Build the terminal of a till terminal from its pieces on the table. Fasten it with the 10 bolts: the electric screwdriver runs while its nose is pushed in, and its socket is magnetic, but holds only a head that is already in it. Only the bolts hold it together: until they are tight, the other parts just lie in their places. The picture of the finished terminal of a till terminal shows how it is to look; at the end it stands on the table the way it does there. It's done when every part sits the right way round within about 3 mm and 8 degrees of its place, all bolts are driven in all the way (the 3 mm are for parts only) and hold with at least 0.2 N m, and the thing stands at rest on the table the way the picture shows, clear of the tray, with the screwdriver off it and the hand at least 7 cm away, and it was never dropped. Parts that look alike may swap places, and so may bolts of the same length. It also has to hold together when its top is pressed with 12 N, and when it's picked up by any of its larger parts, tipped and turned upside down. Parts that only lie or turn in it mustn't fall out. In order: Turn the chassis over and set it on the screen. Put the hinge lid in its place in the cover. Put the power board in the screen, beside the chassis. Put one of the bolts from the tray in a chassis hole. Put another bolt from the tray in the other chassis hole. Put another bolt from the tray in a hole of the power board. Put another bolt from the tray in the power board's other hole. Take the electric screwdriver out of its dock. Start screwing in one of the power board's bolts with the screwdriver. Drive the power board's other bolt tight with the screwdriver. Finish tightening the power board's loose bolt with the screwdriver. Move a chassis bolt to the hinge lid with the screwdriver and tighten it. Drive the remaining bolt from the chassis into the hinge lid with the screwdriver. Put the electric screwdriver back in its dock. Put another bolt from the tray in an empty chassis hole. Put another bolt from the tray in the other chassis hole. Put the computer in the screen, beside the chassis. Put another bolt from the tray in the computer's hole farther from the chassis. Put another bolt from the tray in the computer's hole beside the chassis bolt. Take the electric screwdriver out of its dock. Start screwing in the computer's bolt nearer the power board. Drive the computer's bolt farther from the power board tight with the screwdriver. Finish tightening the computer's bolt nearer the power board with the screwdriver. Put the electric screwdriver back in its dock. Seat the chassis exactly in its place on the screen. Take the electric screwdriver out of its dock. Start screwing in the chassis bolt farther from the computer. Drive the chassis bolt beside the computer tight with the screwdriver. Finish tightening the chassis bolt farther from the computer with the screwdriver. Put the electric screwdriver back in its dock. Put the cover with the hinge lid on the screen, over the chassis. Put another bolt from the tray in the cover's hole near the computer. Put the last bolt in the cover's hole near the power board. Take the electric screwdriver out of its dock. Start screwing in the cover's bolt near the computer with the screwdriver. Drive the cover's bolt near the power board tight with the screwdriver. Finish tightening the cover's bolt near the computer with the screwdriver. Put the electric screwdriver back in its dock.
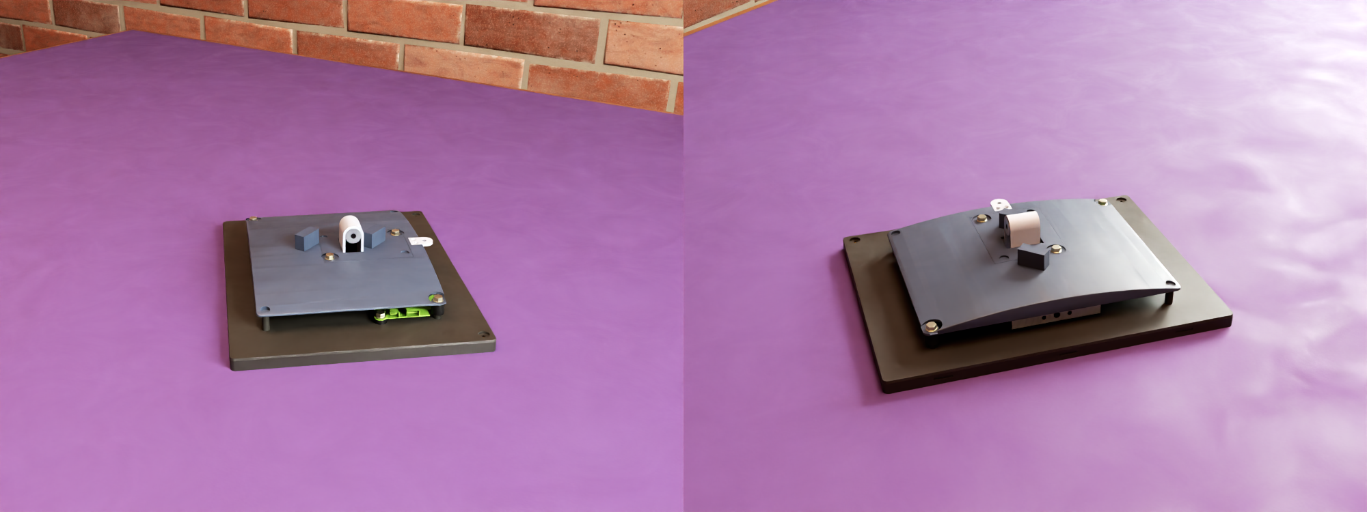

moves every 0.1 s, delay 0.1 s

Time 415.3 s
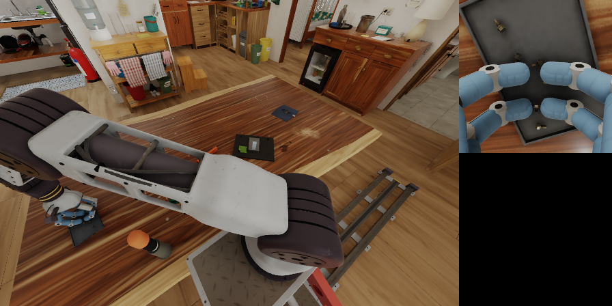C550 R357656302509598484410501456008t518488630i518512630m482512631r482489631e428541296 E466550

hold
hold
hold
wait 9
R500500501499499500500
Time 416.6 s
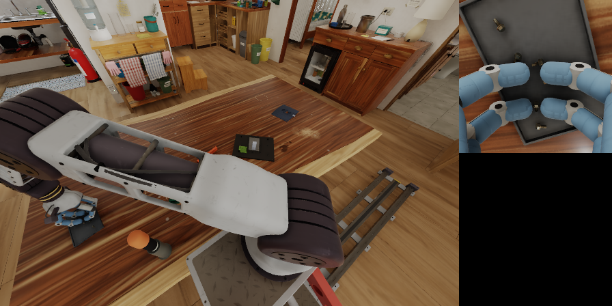C550 R357656302509598484410501456008t518488630i518512630m482512631r482489631e428541296 E466550

R500499501498498500500
hold
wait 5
R500501500
hold
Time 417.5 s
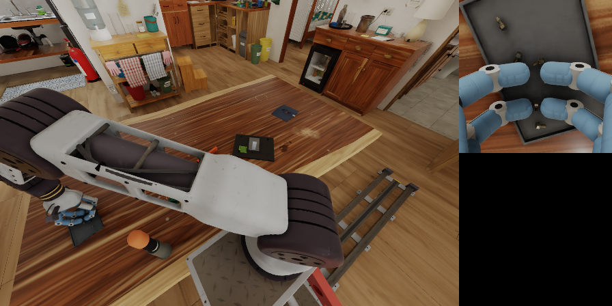C550 R357656302509598483411501455008t518488630i518512630m482512631r482489631e428541296 E466550

hold
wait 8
Rt500501500i500499500m500499500r500501500
Rt500504500i500496500m500496500r500504500
Rt500505500i500495500m500495500r500505500
